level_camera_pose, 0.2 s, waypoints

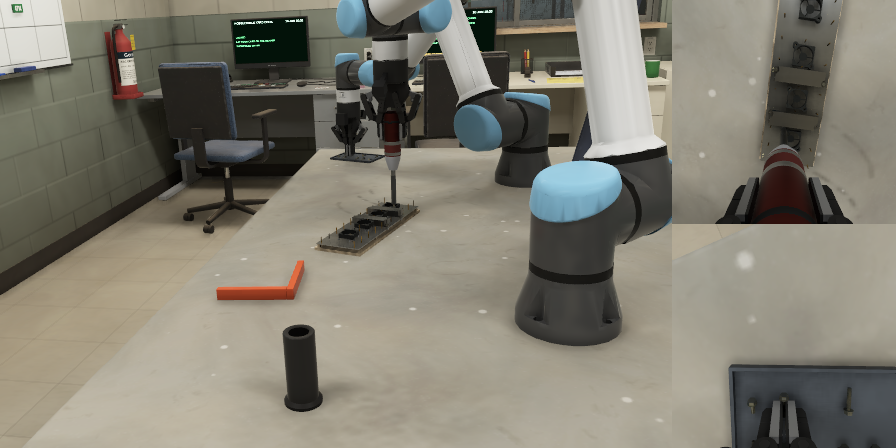R 24 435 2132, -1 100 -2, 85 0 -53, 2. L 110 258 1452, 0 100 1, -93 0 35, 36. Camera 463, -2 31 95, 100 5 0
R506609783499600498585500447002 L527565613500600501407500535036

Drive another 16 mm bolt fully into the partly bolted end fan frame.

R506609783499600498585500447001 L528565613500600501407500535027
